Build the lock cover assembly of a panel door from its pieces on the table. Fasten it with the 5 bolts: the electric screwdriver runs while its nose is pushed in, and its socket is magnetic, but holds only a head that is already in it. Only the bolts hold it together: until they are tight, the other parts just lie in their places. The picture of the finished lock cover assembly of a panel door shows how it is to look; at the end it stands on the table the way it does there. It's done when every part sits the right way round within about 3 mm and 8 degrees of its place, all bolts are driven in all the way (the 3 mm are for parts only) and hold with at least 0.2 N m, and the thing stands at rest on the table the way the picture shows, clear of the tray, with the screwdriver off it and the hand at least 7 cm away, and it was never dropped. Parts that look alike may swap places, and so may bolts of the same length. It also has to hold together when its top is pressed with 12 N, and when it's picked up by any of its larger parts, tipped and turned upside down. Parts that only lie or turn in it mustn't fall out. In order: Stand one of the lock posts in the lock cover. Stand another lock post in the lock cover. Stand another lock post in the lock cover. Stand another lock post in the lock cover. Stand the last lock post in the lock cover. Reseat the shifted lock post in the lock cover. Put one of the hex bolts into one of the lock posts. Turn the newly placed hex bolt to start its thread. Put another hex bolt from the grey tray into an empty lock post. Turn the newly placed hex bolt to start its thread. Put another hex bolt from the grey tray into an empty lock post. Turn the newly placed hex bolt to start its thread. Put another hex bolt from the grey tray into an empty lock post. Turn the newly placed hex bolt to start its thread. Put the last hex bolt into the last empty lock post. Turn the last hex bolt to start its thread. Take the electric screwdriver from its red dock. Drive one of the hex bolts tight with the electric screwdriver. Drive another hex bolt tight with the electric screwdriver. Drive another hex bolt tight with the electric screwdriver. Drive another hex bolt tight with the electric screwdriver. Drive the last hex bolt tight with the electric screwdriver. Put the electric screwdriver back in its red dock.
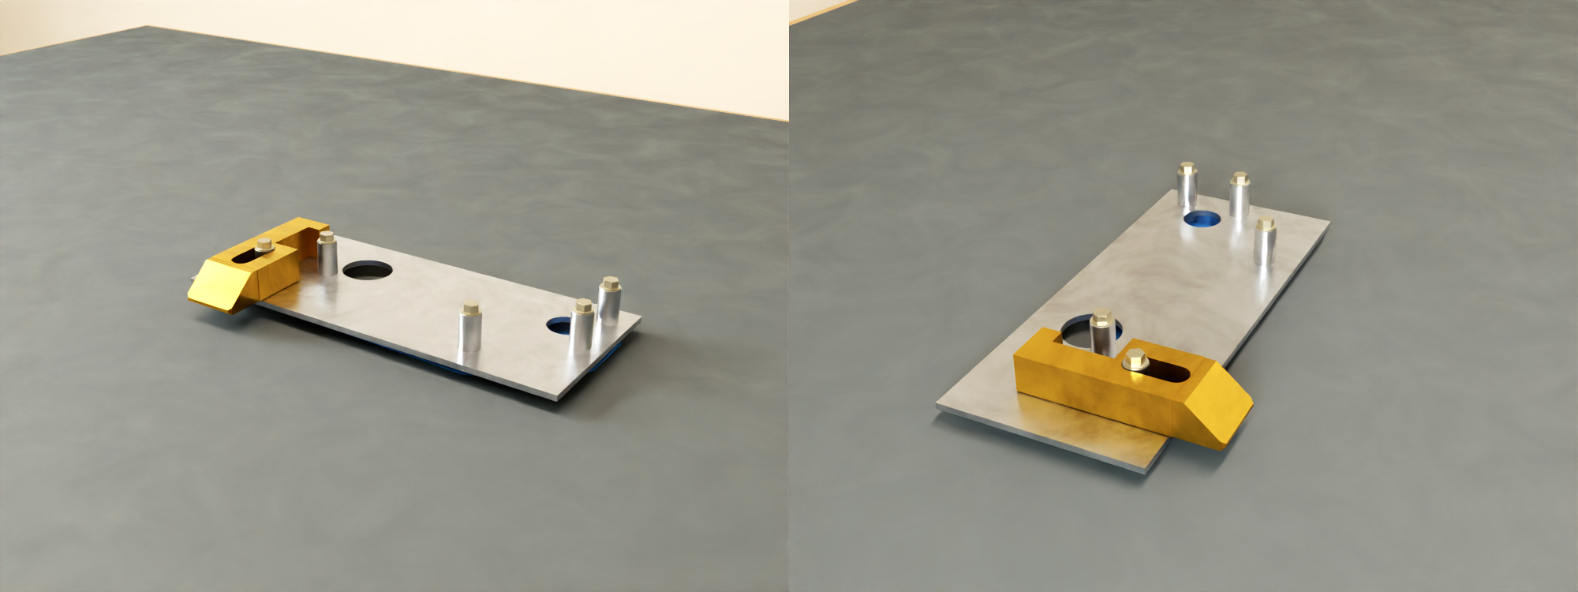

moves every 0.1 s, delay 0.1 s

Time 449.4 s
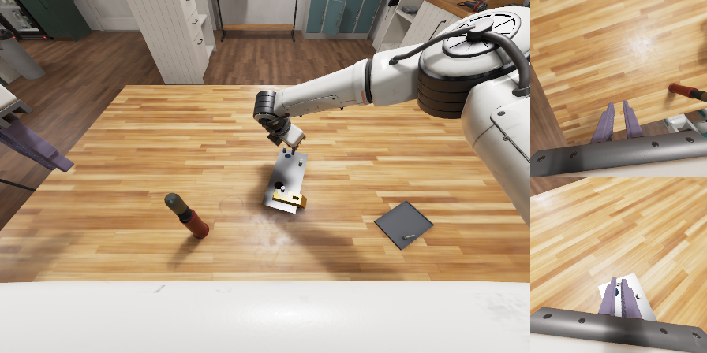C555 R525615366536584540570504428011e557522304 L388575310501600501599499486020e363534245 E500555

R500505500
R501506500
R501506500
R500506500
R499506500
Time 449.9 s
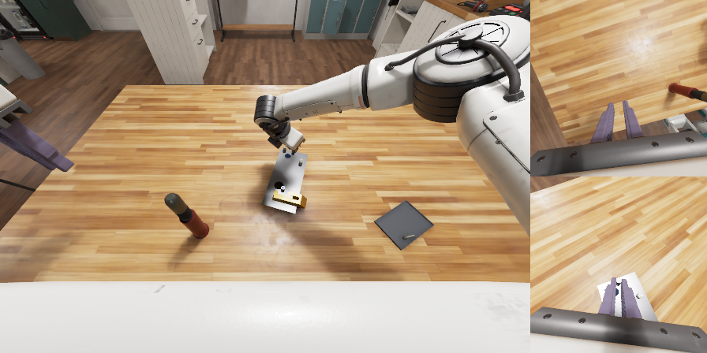C555 R526618366536584540570504428011e556524305 L388575310501600501599499486020e363534245 E500555

R500506500
R500504500
R500502500
hold
hold
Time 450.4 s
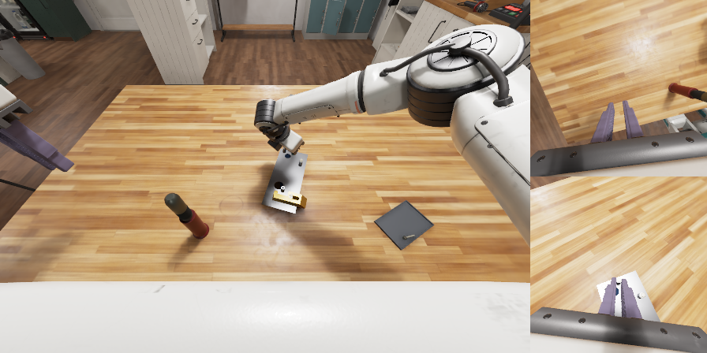C555 R526621366536584540570504428011e556526305 L388575310501600501599499486020e363534245 E500555

hold
hold
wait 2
R500501500
R500502500
R501502500
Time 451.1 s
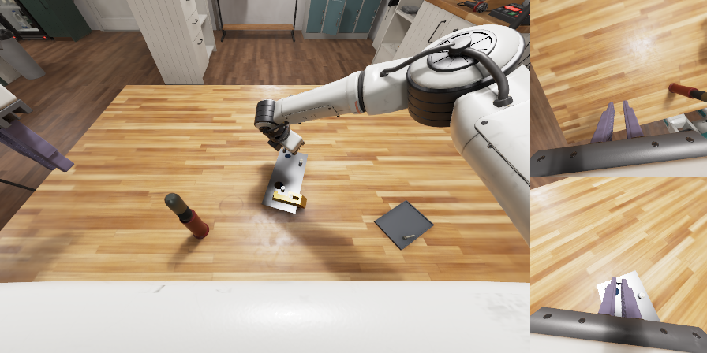C555 R526621366536584540570504428011e556526305 L388575310501600501599499486020e363534245 E500555

R500502500
R500502501
hold
hold
R499501501
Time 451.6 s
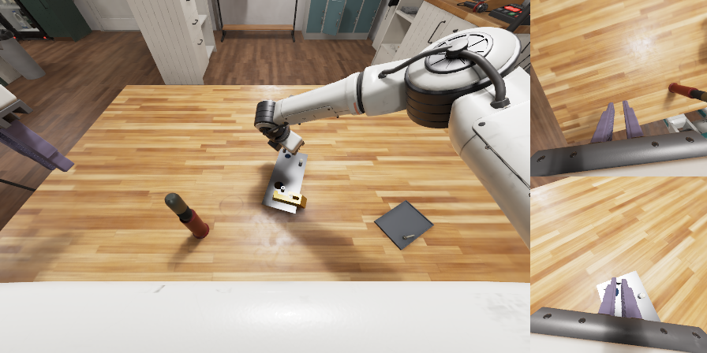C555 R526621366537584540569504428011e556526305 L388575310501600501599499486020e363534246 E500555

R499501500
R499501499
R500501498
R501501498
R501501499499500500500
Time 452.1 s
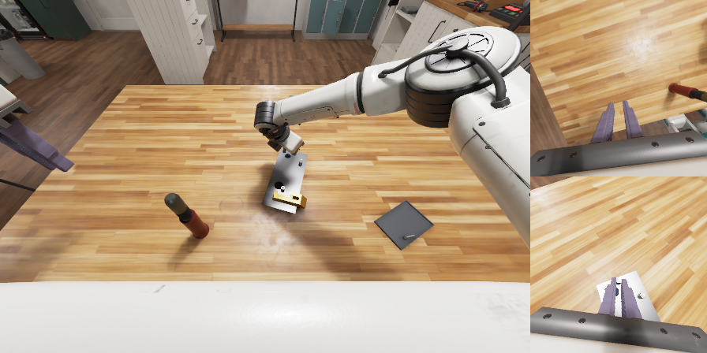C555 R526621366537584540570504428011e556526305 L388575310501600501599499486020e363534245 E500555

R501501500
hold
R501501501
R500501501
R499502501500500500515
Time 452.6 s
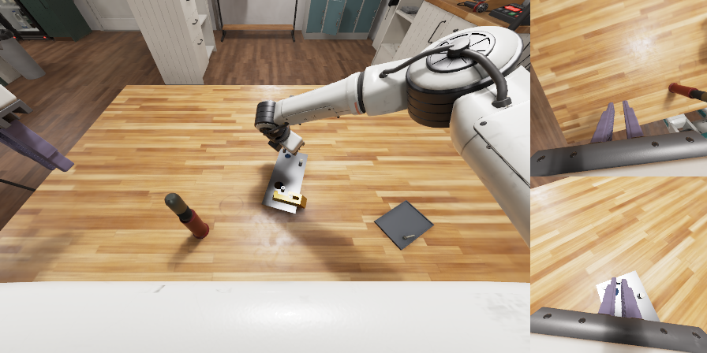C555 R526621366536584540570504428011e556526305 L388575310501600501599499486020e363534245 E500555

R499502500500500500509
hold
hold
R500501501
hold
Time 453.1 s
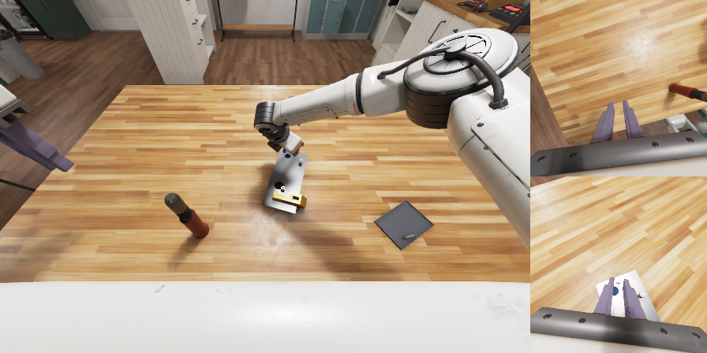C555 R526622366537584539570503428020e555526305 L388575310501600501599499486020e363534245 E500555

hold
hold
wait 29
R500500500499499501500
R500499500496497503500
R501498500493494506500
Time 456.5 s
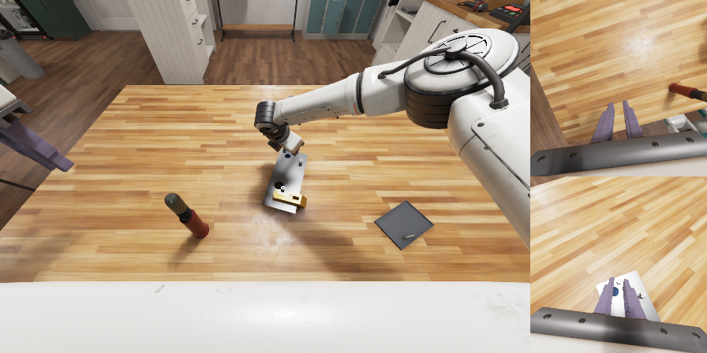C555 R526621366536585539570503429020e556526305 L388575310501600501599499486020e363534245 E500555

R502498501490492508500
R501498501489490509500
R501499501488490509500
R501499501488491508500
R501499501488490507500
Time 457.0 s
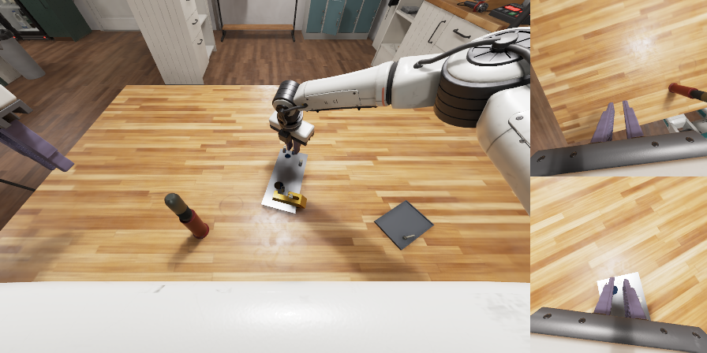C555 R526620367518595527580502440020e567526305 L388575310501600501599499486020e363534245 E500555

R501499500487490507500
R501499500487490507500
R501500500489491505500
R500500501491493503500
R500500500495493502500
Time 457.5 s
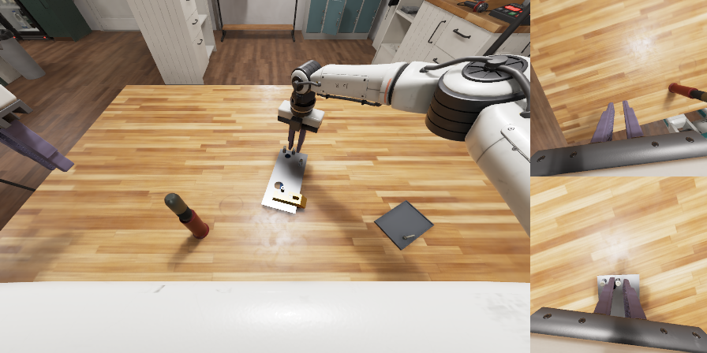C555 R527620367502600506589501455020e567532305 L388575310501600501599499486020e363534245 E500555

R500500500498490501500
R500500500500489500500
R499500500500489500500
R500500500500492500500
hold
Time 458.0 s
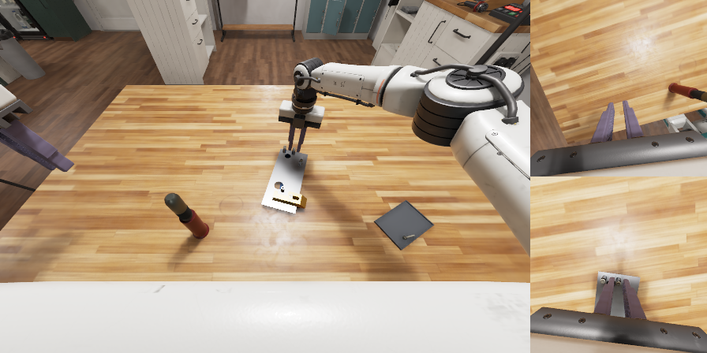C555 R527620367500600501596500473020e565535305 L388575310501600501599499486020e363534245 E500555

hold
R500500500500500499487
hold
hold
hold
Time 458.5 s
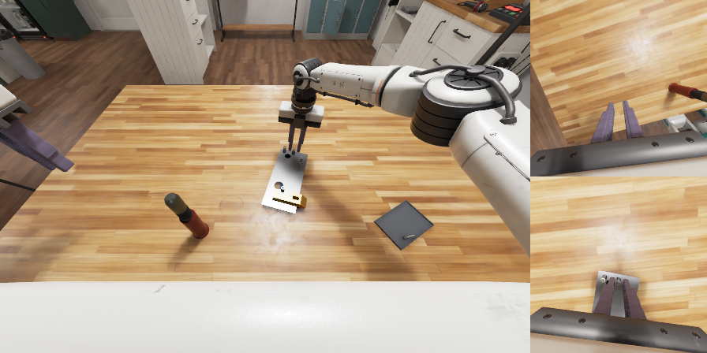C555 R527620367501600500597500475020e565535305 L388575310501600501599499486020e363534245 E500555

hold
hold
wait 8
R500501500500500501500
hold
R499502500
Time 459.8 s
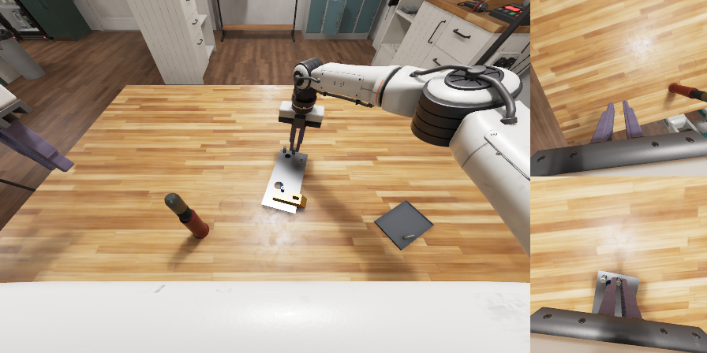C555 R527620367500600501597500475011e565535305 L388575310501600501599499486020e363534245 E500555

R499502500500505500500
R500502500500515500500
R500502500500528500500
R500502500500540500500
R500502500500547500500
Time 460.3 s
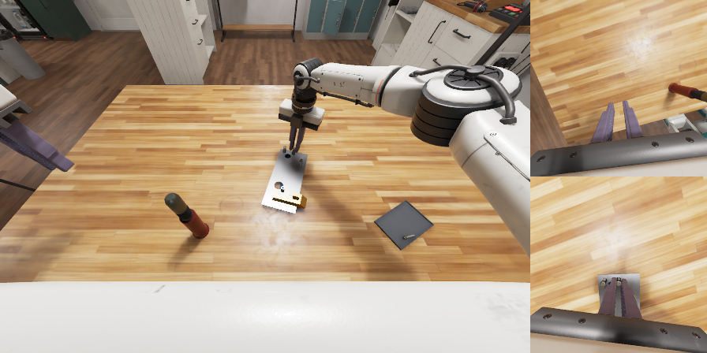C555 R527620367500600501584500446011e565535305 L388575310501600501599499486020e363534246 E500555

R500502500500549500500
R500502500500549500500e499496500
R499502500500549501500
R499502500500549500500
R499502500500549500500
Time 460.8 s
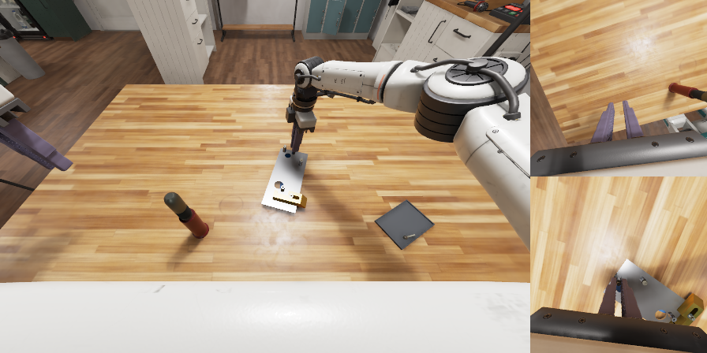C555 R527619367500600500507500400011e564533305 L388574310501600501599499486020e363534246 E500555

R499502500500549500500
R499502500500549501500
R499502500500549501500
R499502499500549500500
R499502499500549500500
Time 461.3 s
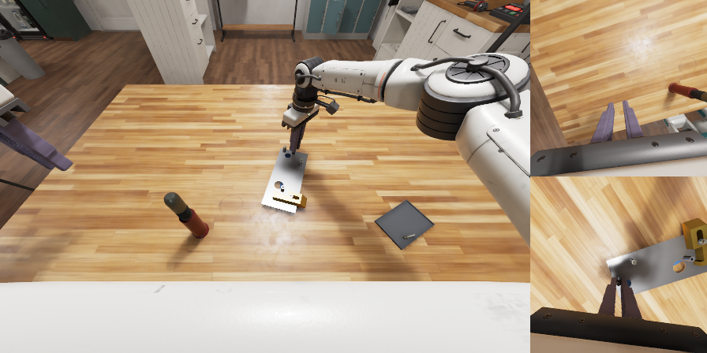C555 R527619367500600500424500435011e564532305 L388574310501600501599499486020e363534246 E500555

R499502500500549500500e499494500
R500502500500549500500 Le500496499
R500502500500549500500
R500501500500549500500
R501501500500549500500
